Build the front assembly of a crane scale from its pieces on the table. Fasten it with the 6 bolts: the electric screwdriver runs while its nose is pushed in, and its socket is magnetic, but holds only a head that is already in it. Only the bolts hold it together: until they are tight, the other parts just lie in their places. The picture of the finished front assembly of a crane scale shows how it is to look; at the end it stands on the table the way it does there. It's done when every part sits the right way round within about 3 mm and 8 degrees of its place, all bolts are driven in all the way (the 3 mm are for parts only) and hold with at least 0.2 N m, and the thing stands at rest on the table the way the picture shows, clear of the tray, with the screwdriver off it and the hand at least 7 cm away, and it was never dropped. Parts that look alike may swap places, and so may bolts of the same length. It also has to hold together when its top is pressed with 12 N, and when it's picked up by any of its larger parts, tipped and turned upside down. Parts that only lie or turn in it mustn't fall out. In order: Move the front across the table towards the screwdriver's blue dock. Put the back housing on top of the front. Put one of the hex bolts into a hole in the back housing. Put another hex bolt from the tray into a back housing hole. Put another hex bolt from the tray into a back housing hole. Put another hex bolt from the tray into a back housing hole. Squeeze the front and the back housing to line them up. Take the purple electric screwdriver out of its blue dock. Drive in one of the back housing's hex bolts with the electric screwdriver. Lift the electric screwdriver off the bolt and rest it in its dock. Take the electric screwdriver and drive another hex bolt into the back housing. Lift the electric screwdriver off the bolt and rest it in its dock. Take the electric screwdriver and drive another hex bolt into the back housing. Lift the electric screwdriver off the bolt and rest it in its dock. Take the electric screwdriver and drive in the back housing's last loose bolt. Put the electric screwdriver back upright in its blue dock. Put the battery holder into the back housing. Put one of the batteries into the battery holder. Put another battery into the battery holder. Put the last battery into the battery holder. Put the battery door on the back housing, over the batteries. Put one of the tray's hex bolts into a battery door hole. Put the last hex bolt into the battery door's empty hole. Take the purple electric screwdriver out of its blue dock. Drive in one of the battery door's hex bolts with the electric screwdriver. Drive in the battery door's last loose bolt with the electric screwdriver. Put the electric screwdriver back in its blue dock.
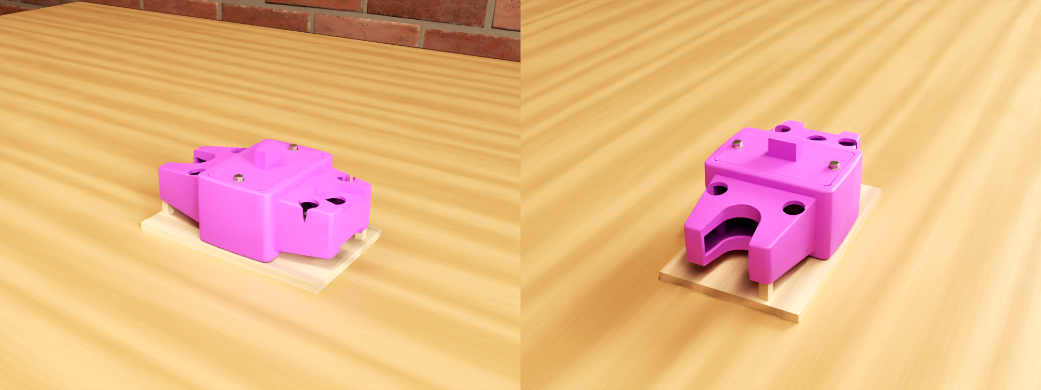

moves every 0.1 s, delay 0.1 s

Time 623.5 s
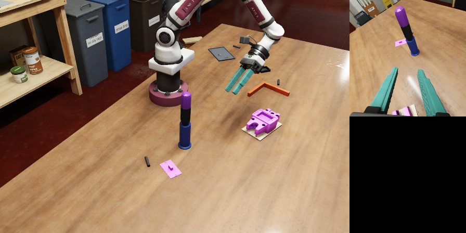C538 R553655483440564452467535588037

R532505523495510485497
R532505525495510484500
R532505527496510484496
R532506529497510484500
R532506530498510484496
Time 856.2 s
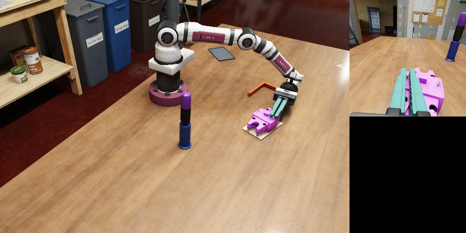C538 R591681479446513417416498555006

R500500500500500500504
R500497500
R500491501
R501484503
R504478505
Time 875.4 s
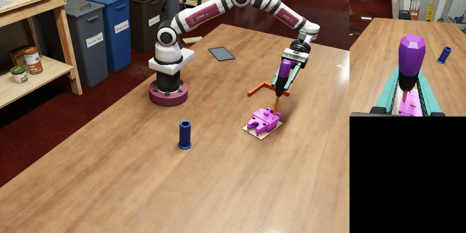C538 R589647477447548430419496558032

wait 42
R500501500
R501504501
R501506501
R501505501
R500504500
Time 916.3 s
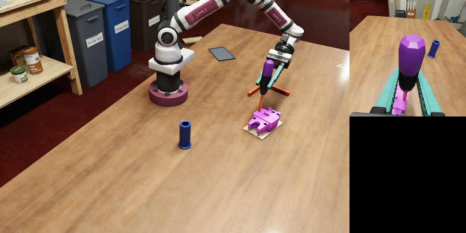C538 R579654490446547431420496560032

hold
hold
R499506500
hold
hold
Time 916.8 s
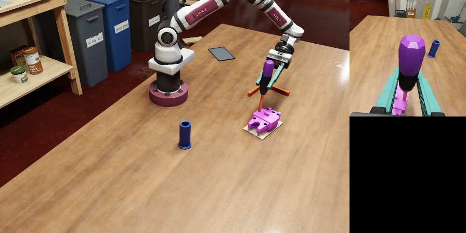C538 R579654490446547431420496560032

R500507500
hold
hold
R499507499
hold
hold
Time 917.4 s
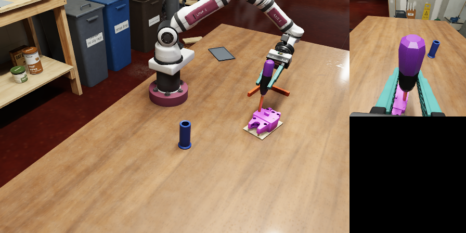C538 R580654490446547431420496560032

hold
hold
hold
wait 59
R499504500
R499499500
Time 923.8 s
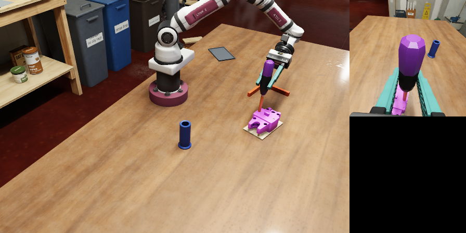C538 R580654490446547431420496560032

R499496500
R500495500
R499497499501500499500
R498498497503500498500
R496500495505500496500
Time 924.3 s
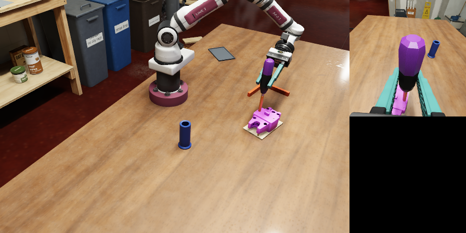C538 R579653489446549431420497560032

R494500493507500495500
R492501490509500493500
R490503487512501491500
R490504486513501490500
R489505486513500490500
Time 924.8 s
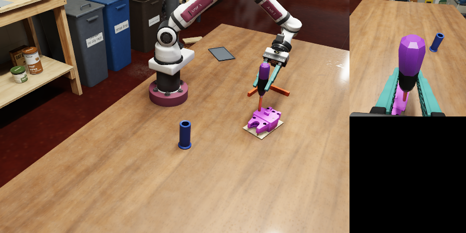C538 R576654485453565440420496559032

R490505488512500491500
R492505489510500492500
R494504492507500494500
R496502494505500496500
R497500497504500497500
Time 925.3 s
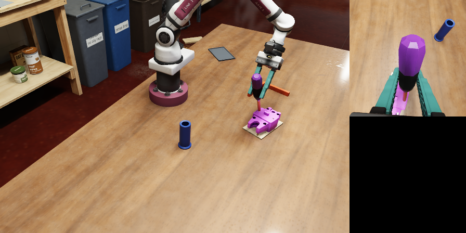C538 R571657479466584457419497559032

R499497498
R500495499
R500492500
R500491501
R500492500
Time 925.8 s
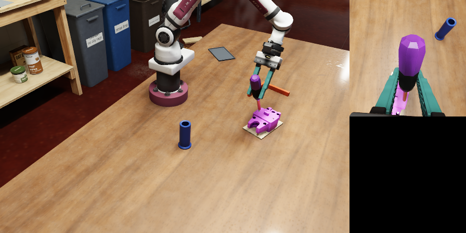C538 R570655478468586460419497558032

R500495500
R500497500
hold
hold
hold
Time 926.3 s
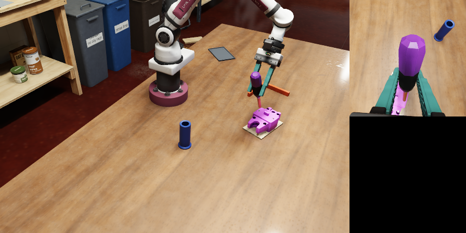C538 R570653478468586460419497559032

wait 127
R499496500
R496490499499501501500
R488484496498502502500
R476481492495504503500
R464479488493505505500
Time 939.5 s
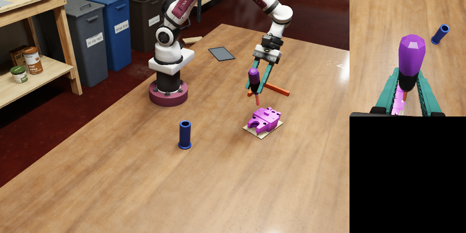C538 R566649477466584458420497560032

R456479485492507508500
R451480483491508509500
R449482482490508509500
R448484483491508510500
R447486484491508510500
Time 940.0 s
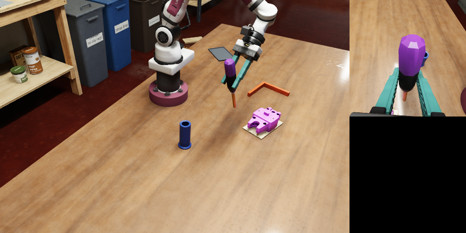C538 R542639469450572452429497570032

R447489484491508510500
R446492484491508511500
R448496484492508511500
R452502485493508510500
R463512489494506508500
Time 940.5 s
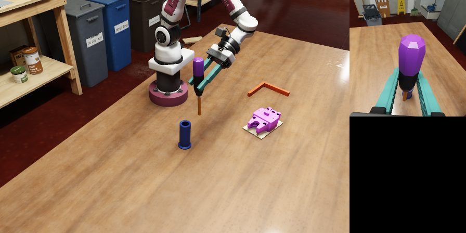C538 R514636460432554451440497580032

R479524495
R492533499499501502500
R498537500
R500537500
R501536501
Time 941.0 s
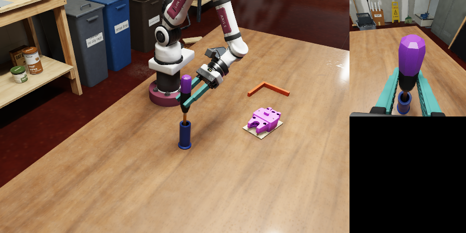C538 R506651458426547452444496583032

R500530501
R500521501
R500513501
R501509500
R500506500
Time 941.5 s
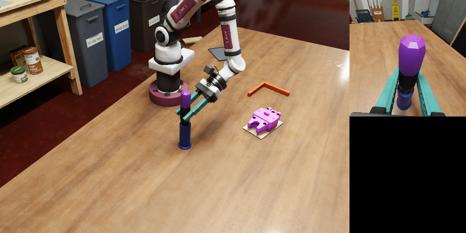C538 R506664458427548452443497582032

hold
hold
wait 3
R499502500500500500524
hold
hold
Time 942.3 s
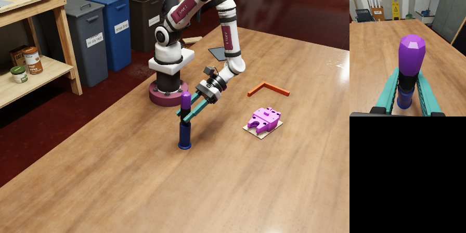C538 R507665458427548452443497582039

hold
hold
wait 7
R503499502
R508497505
R516494511
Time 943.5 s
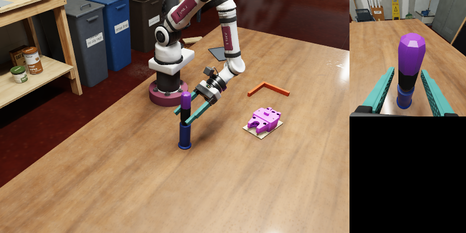C538 R507665458427548452443497582056

R525490517
R529486519
R528483519
R523484515
R516488511
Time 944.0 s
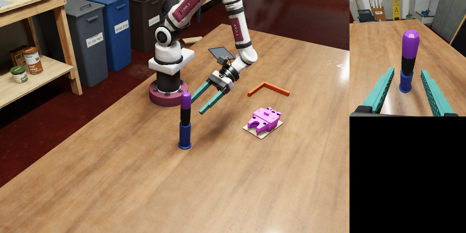C538 R519659467427548451443497582056

R509492506
R504497503
hold
R500500500
hold
